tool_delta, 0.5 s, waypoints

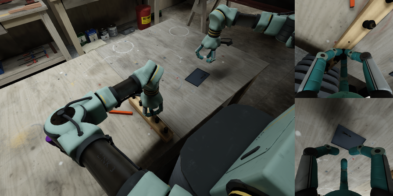R 318 533 698, 0 100 0, -73 0 -68, 28, tips 0 -21 133, 19 11 132, -19 11 132. L -5 565 361, 0 100 0, -30 0 96, 7, tips 0 10 146, 11 -6 147, -10 -6 147. Base. Camera 661, -4 78 62, 100 5 0

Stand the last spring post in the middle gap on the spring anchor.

R500501500500500500501t500500500i499499500m501499500 L500499518500500500493t500495498i493504496m507503497 B500500500
